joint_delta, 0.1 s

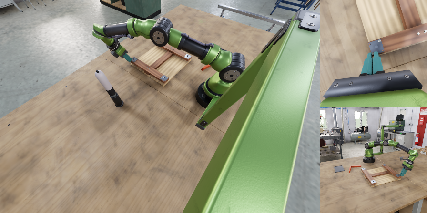R joints -18 70 -2 35 -55 109 -95, 556 92 49, -10 -43 -90, -98 18 3, 6. Camera 19 449 527, 29 -37 -88, -79 -61 0

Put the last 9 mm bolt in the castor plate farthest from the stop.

R499499501504501496504494
